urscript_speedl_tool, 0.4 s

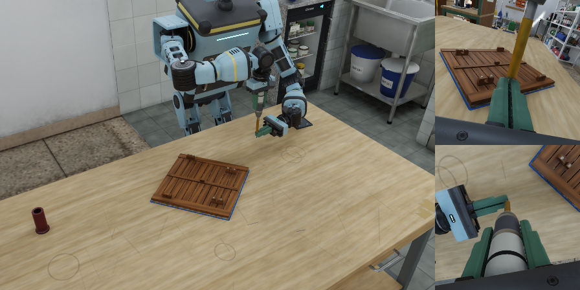R 192 874 1549, 1 100 -1, -82 1 -57, 31. L 202 1016 1552, -80 7 -59, -60 -1 80, 2. Base. Camera 1143, 1 57 82, 100 -3 0

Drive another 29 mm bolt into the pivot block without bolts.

speedl(in_tool([0.004, -0.007, 0.001, 0.00, 0.00, 0.00]), a=5) # right
rq_move(252) # right
speedl(in_tool([0.000, 0.000, 0.000, 0.00, 0.00, 0.00]), a=5) # left
rq_move(255) # left
set_base([0.000, 0.000, 0.000])
